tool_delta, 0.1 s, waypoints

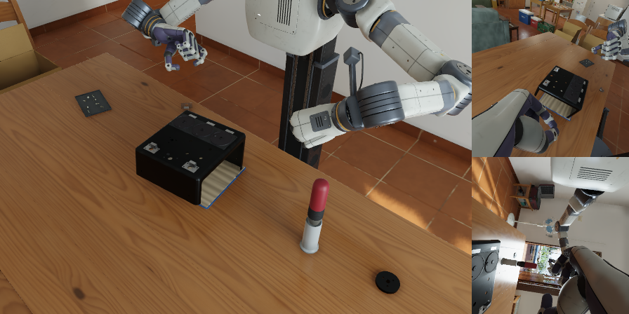R -130 539 965, 20 49 -85, 97 -19 12, 22, tips 17 21 106, 17 72 107, 6 43 74, -10 40 66, -21 39 59. L 151 541 720, 3 69 72, 97 -18 14, 0, tips 16 -41 123, 17 -51 124, 6 -45 63, -10 -43 56, -22 -42 51. Base. Camera 1611, 0 66 75, 100 0 0

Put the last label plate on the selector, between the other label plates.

R500499500500500500499t499501500i500500500m500500499r500500499l500500500 L501500500500500500500t500494498i501505498m500500500r501501500l501501501 B500494500
